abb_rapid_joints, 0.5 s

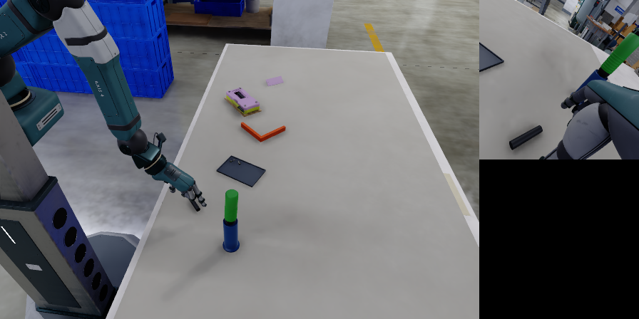R joints 99 51 121 -31 17, 7 -491 828, 16 -7 -98, -38 -93 0, 69, tips 15 -10 124, 15 104 124, 6 44 74. Torso joints 710. Base. Camera -622 -732 1551, 74 10 -66, 13 -99 0
MoveAbsJ [98.9,51.4,121.2,-30.8,16.6], vmax, fine, tool0;
g_MoveTo 68.8;
Set_thumb [14.8,-9.9,123.6];
Set_index [15.1,104.1,124.2];
Set_middle [6.1,43.6,74.0];
Set_torso [710.3];
Set_base [0.0,0.0,0.0];

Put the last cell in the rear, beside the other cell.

MoveAbsJ [98.6,51.6,121.3,-32.0,11.6], vmax, fine, tool0;
g_MoveTo 48.0;
Set_thumb [15.0,4.7,121.9];
Set_index [15.2,90.1,124.8];
Set_middle [6.1,43.9,73.8];
